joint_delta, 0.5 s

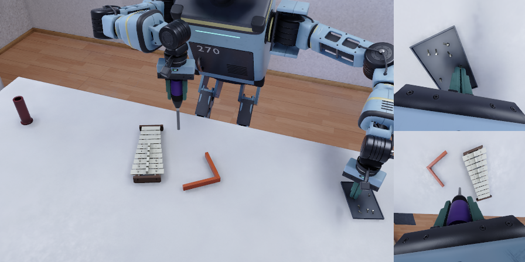R joints 133 17 -84 92 -79 98 -119, 495 -34 269, 4 1 -100, 26 -96 0, 38. L joints 128 70 -124 75 100 -65 164, 489 578 15, 0 0 -100, -31 -95 0, 1. Torso joints 373. Base. Camera 1372 341 965, -70 -25 -67, -33 94 0

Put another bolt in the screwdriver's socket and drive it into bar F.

R501500501500501501500464 L510505504506495488503499
